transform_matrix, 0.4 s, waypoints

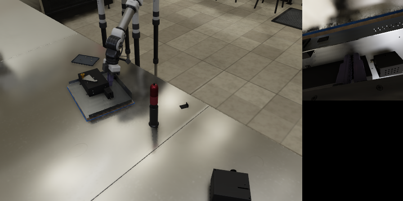R 678 394 40, 23 -7 -97, 42 91 4, 6. Base. Camera 1483 1201 856, -64 -43 -64, -56 83 0
matrix: -0.879 0.419 0.229 0.678 0.415 0.907 -0.067 0.394 -0.235 0.036 -0.971 0.040; gripper: 0.006
base: 0.000 0.000 0.000

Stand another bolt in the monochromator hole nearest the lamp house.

matrix: -0.880 0.419 0.224 0.679 0.417 0.907 -0.060 0.395 -0.228 0.041 -0.973 0.037; gripper: 0.000
